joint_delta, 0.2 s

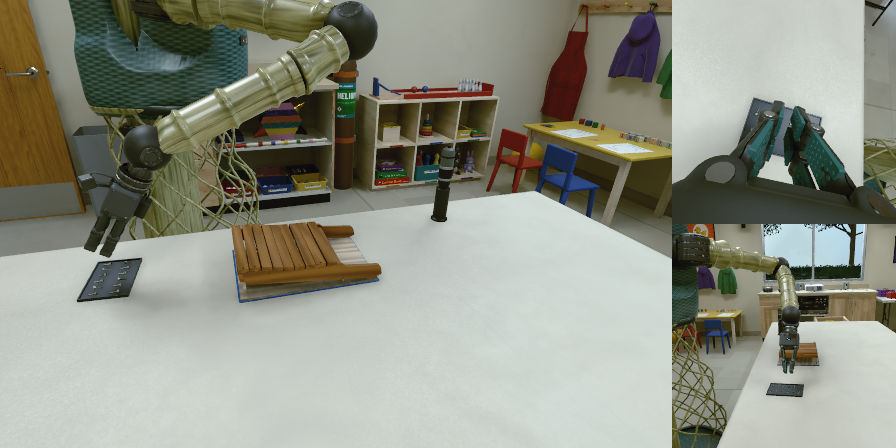R joints 84 10 -52 129 110 -35 17, 106 -650 98, -50 -20 -84, -37 93 0, 13. Torso joints 787. Base. Camera 691 -1299 517, -13 88 -45, 99 16 2

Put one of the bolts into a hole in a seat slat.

R505513501489487497510500 B500500500
